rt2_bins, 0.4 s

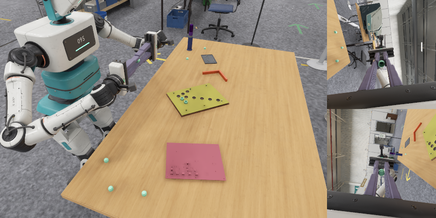R 430 -18 359, 0 100 0, 0 0 -100, 19. L 430 8 359, 0 -100 0, 0 0 100, 28. Base. Camera 824 -743 783, -27 72 -64, 94 35 0

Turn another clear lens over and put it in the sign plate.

0 128 128 128 128 128 128 190 128 128 128 128 128 128 254 128 128 128
